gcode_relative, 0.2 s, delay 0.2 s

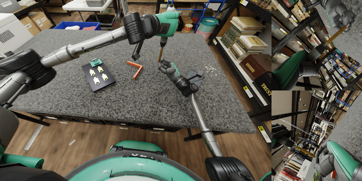R 550 -59 166, 6 96 26, 100 -7 2, 0, tips 18 41 106, 19 53 107, 7 45 63, -10 43 56, -22 41 51. L 613 -67 333, 99 -7 -8, 8 98 17, 0, tips 34 -64 103, 20 -39 66, 5 -38 67, -9 -33 63, -21 -31 61. Base. Camera 137 8 508, 55 7 -83, 10 -99 -1

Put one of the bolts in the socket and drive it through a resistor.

T1 G91 G1 X1.8 Y-0.2 Z0.3 A0.0 B0.3 C0.8 S0.0
